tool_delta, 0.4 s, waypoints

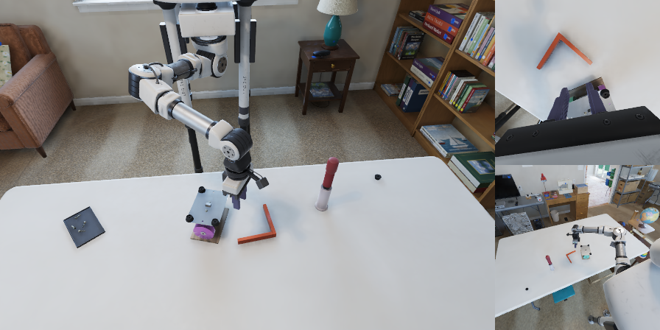R -31 685 566, 1 100 0, -42 1 -91, 33. Base. Camera 851, -1 69 73, 100 1 0

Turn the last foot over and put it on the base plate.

R500500500 B481569499
